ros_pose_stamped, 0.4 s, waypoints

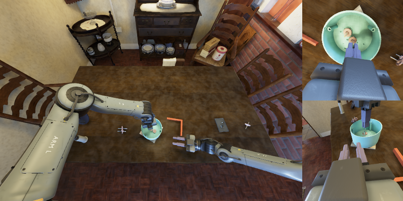R 302 -158 136, 18 93 -31, 98 -18 0, 24. L 405 5 95, -7 -10 -99, -23 97 -8, 4. Base. Head 0 62. Camera 224 0 855, 47 0 -88, 0 -100 0
right_pose: {position: {x: 0.3022, y: -0.1578, z: 0.1356}, orientation: {x: -0.623, y: -0.518, z: -0.452, w: 0.374}}
right_gripper: {position: 0.0235}
left_pose: {position: {x: 0.4051, y: 0.0045, z: 0.0946}, orientation: {x: 0.115, y: -0.991, z: 0.047, w: 0.042}}
left_gripper: {position: 0.0035}
base: {forward: 0.0000, left: 0.0000, turn_left: 0.000}
head: {pan: 0.000, tilt: 1.081}

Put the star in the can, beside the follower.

right_pose: {position: {x: 0.3022, y: -0.1579, z: 0.1356}, orientation: {x: -0.623, y: -0.517, z: -0.452, w: 0.374}}
left_pose: {position: {x: 0.4052, y: 0.0027, z: 0.0902}, orientation: {x: 0.114, y: -0.992, z: 0.047, w: 0.038}}
left_gripper: {position: 0.0003}
